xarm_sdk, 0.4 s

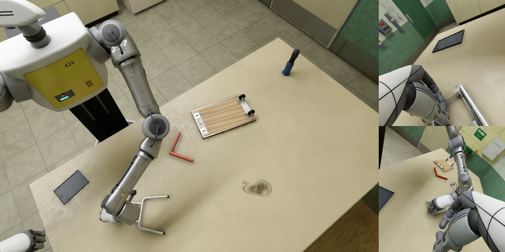R 534 -379 998, 0 0 -100, 0 100 0, 0, tips 18 39 122, 19 62 124, 7 47 80, -11 43 71. L 535 -155 764, -3 -4 -100, 61 79 -5, 0, tips 19 -45 121, 20 -56 122, 7 -49 67, -12 -47 60. Base. Camera 881 89 1894, -42 23 -88, 56 83 -5
right.set_servo_cartesian([534.4, -379.3, 998.0, 179.8, 0.1, 179.8])
right.set_gripper_position(0)
right.move_thumb(17.8, 39.2, 122.3)
right.move_index(19.1, 61.7, 123.6)
right.move_middle(7.1, 46.6, 79.7)
right.move_ring(-10.9, 43.2, 71.4)
left.set_servo_cartesian([535.3, -154.6, 764.3, -177.4, 0.1, 142.3])
left.set_gripper_position(0)
left.move_thumb(18.8, -44.8, 120.9)
left.move_index(19.8, -56.4, 121.6)
left.move_middle(7.4, -48.7, 67.5)
left.move_ring(-11.6, -47.1, 60.1)
base.move(0.0, 0.0, 0.0)

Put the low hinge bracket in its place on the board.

right.set_servo_cartesian([534.3, -379.0, 998.2, 179.8, 0.1, 179.8])
right.move_thumb(17.8, 39.7, 122.4)
right.move_index(18.5, 61.5, 123.6)
right.move_middle(7.0, 46.7, 79.6)
right.move_ring(-11.0, 43.3, 70.9)
left.set_servo_cartesian([541.0, -153.5, 804.8, -167.5, 0.0, 142.9])
left.move_thumb(20.8, -62.7, 112.7)
left.move_index(22.9, -41.1, 112.0)
left.move_middle(7.4, -48.7, 67.4)
left.move_ring(-11.6, -47.2, 60.2)
base.move(0.3, -0.1, 0.0)
